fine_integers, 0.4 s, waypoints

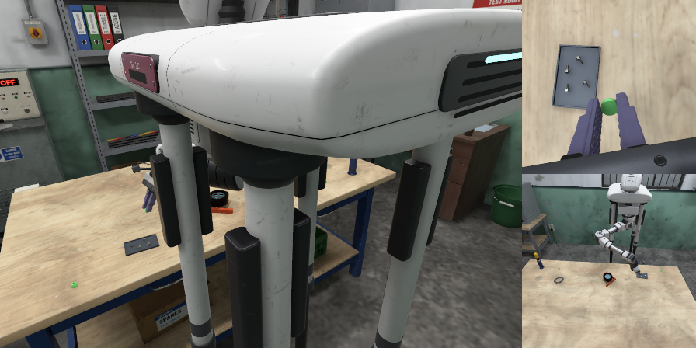R 684 122 107, -8 49 -87, 99 16 1, 17. Base. Camera -355 295 678, 76 -50 -42, -56 -83 -2
68388,12177,10749,-17547,-20640,-4732,1749,0,0,0

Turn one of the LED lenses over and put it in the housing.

69051,-3205,11015,-20597,-21409,-2295,10,12,10,0
